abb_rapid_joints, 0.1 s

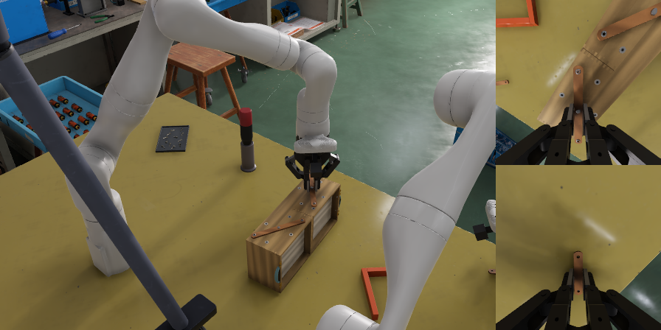R joints 4 54 21 78 -22 52 -34, 631 -401 25, 0 0 -100, 84 55 0, 12. L joints 51 33 23 91 -14 57 -67, 457 33 159, 2 -1 -100, -67 74 -2, 12. Camera -348 -544 945, 57 56 -60, 68 -73 -4
T_ROB_R: MoveAbsJ [4.0,54.1,21.1,78.2,-21.6,51.6,-34.4], vmax, fine, tool0;
T_ROB_R: g_MoveTo 11.8;
T_ROB_L: MoveAbsJ [51.4,33.5,22.6,91.4,-14.3,56.8,-66.7], vmax, fine, tool0;
T_ROB_L: g_MoveTo 11.6;

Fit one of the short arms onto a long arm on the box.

T_ROB_R: g_MoveTo 8.1;
T_ROB_L: MoveAbsJ [51.4,33.6,22.6,91.5,-14.4,56.5,-66.7], vmax, fine, tool0;
T_ROB_L: g_MoveTo 7.7;
